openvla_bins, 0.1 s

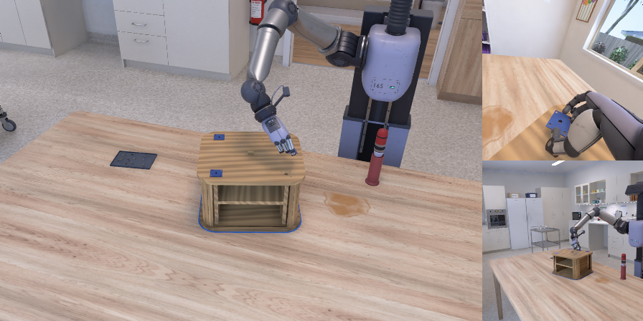R 143 -28 1264, 44 68 59, 22 55 -80, 18, tips 13 18 91, 14 60 91, 5 38 53, -8 36 47. Base. Camera 912, 1 -83 -56

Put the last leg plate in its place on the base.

127 129 128 128 144 137 10 128 128 128 128 129 129 128 128 128 128 128 128 128 128 128
